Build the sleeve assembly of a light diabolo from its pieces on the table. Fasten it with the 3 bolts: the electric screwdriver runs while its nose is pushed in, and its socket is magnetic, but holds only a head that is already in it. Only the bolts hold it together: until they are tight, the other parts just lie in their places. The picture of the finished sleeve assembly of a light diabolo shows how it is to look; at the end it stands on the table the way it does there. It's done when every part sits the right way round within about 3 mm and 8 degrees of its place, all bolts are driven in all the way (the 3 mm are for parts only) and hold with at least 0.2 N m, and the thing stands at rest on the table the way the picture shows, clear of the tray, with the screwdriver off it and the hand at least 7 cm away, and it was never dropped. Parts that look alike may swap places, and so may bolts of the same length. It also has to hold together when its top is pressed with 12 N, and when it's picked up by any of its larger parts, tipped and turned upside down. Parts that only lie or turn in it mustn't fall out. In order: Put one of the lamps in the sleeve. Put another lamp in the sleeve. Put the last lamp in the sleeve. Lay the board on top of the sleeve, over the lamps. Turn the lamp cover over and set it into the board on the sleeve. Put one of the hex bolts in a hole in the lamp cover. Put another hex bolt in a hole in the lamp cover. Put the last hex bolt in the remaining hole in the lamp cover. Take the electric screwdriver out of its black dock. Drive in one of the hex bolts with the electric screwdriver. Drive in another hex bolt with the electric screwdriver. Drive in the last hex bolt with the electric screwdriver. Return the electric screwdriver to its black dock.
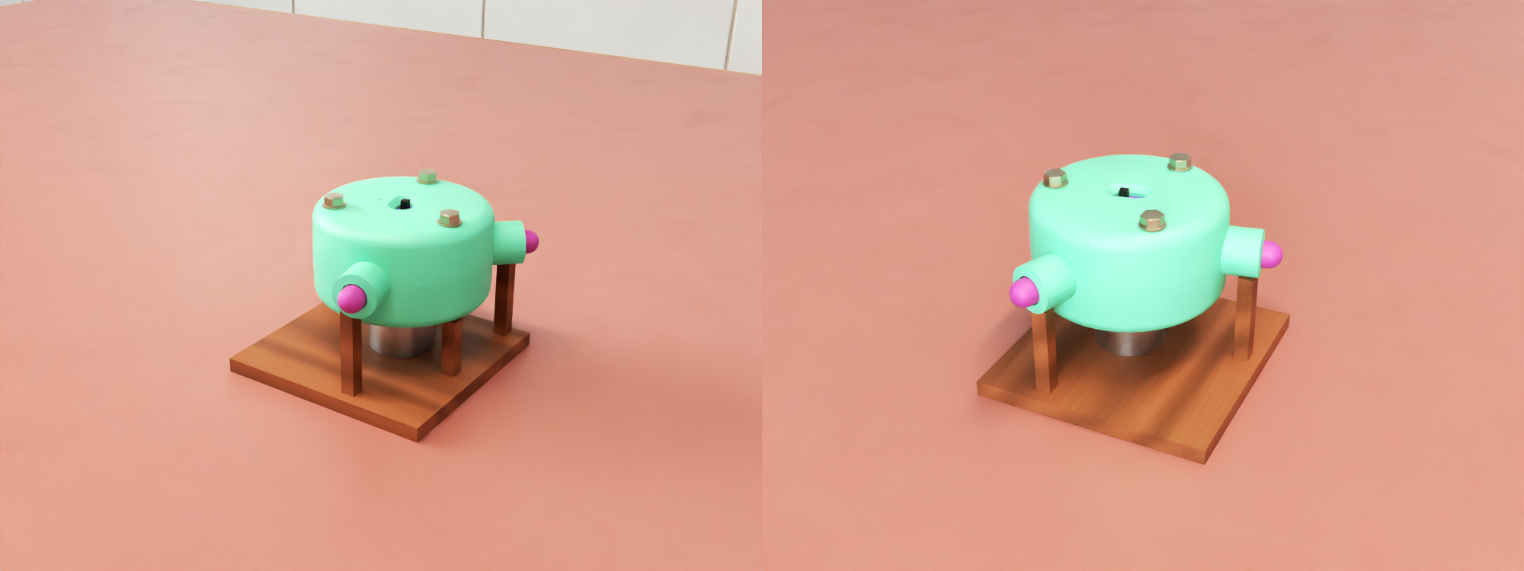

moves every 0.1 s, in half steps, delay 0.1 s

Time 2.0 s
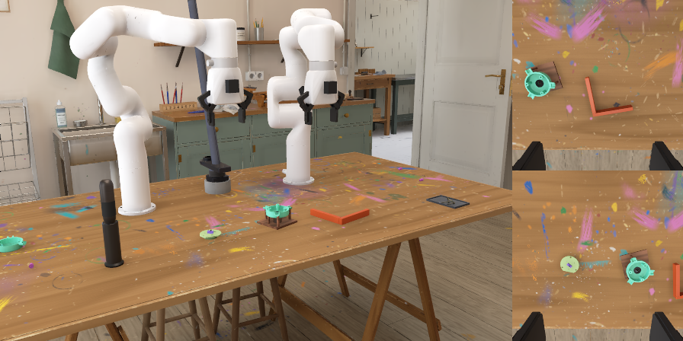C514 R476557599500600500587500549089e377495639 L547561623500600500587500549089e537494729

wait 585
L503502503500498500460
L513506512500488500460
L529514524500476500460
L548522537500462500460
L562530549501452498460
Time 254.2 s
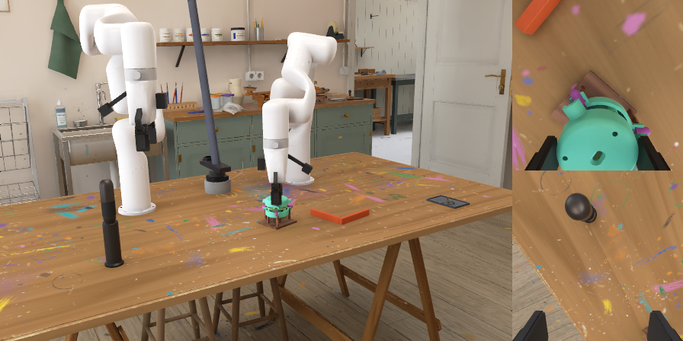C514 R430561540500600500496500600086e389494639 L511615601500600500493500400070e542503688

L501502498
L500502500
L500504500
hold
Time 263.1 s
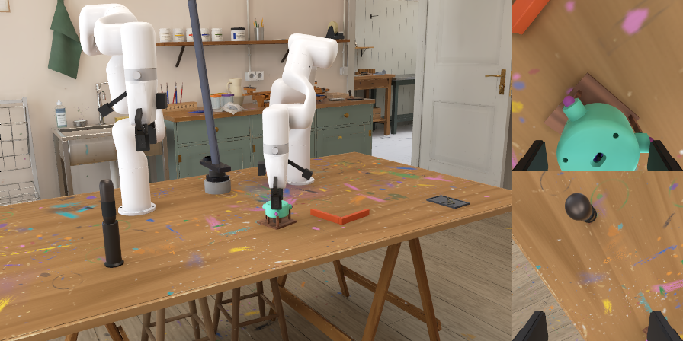C514 R430561540500600500496500600086e389494639 L511619600500600499492499400086e542504686

hold
hold
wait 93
L502494501500500500460
L508476502500502500460
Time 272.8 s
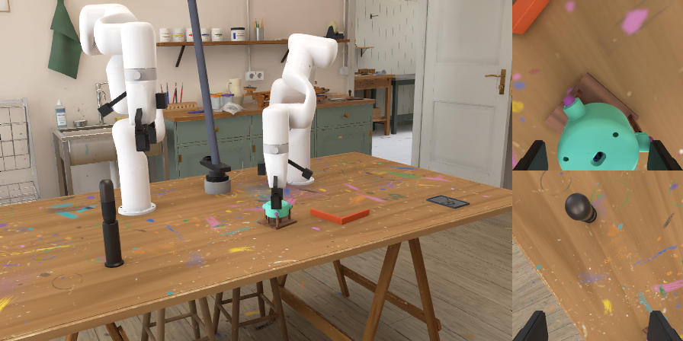C514 R430561540500600500496500600086e389494639 L511619600500600499492499400086e542504686

L525462507498506499460
L557466519492514498460
L589482532490522497460
L608492537488526497460
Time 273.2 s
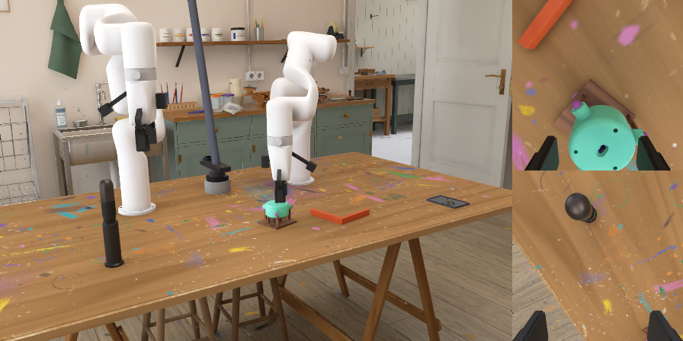C514 R430561540500600500496500600086e389494638 L516613602501600497487497401066e542500692

L609496535487526495460
L610504537487526495500
L607506534487528493500
L609504535487526493500
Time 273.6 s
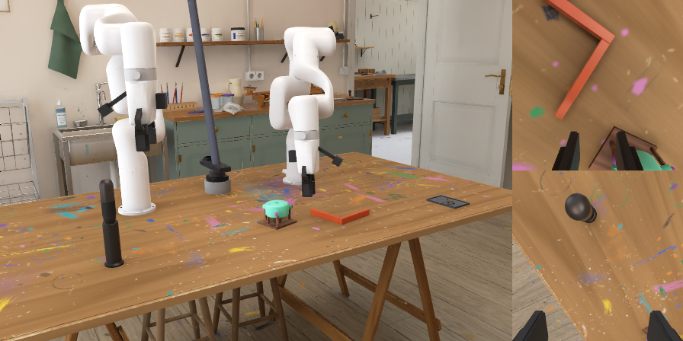C514 R430561540500600500496500600086e389494638 L538612609502599488468489406029e540496705

L609502535487526493500
L613500534488526491500
L608500530488528491500
L609498533486528490500
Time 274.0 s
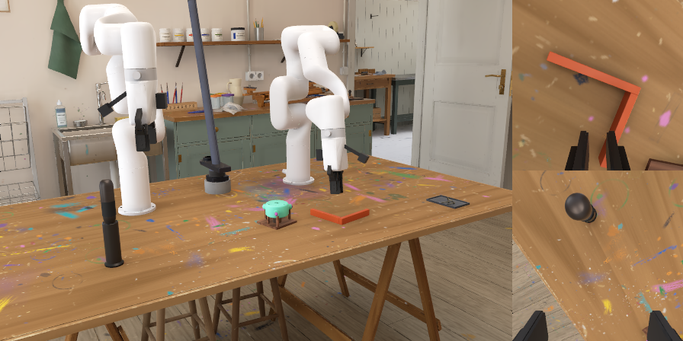C514 R430561540500600500496500600086e389494639 L561613616504598479451483415016e539495711

L606498536487526488500
L610496537487526486500
L611494535489526487500
L613496536489526487500
